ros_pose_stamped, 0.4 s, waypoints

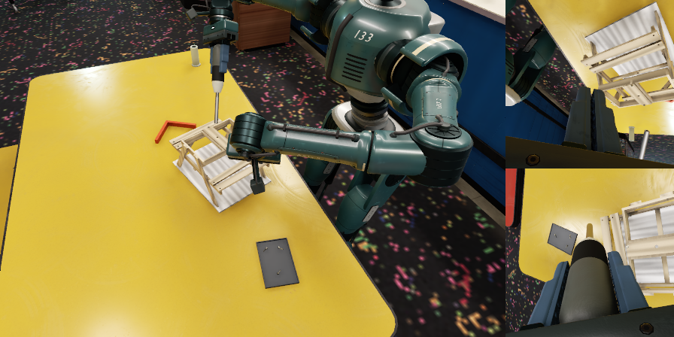R 436 -136 415, 28 54 -79, 34 -83 -45, 36. L 440 172 339, -29 -50 -82, 86 -51 0, 2. Base. Camera 667 712 885, -26 -66 -70, -93 37 0
right_pose: {position: {x: 0.4356, y: -0.1365, z: 0.4146}, orientation: {x: -0.937, y: -0.131, z: -0.185, w: 0.264}}
right_gripper: {position: 0.0355}
left_pose: {position: {x: 0.4397, y: 0.1719, z: 0.3385}, orientation: {x: 0.828, y: 0.473, z: -0.263, w: 0.150}}
left_gripper: {position: 0.0016}
base: {forward: 0.0000, left: 0.0000, turn_left: 0.000}

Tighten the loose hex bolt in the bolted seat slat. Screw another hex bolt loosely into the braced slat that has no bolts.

right_pose: {position: {x: 0.3927, y: -0.0767, z: 0.4576}, orientation: {x: -0.929, y: 0.023, z: -0.176, w: 0.324}}
right_gripper: {position: 0.0000}
left_pose: {position: {x: 0.4478, y: 0.0908, z: 0.3388}, orientation: {x: 0.827, y: 0.474, z: -0.262, w: 0.152}}
left_gripper: {position: 0.0000}
base: {forward: 0.0000, left: -0.0001, turn_left: 0.000}
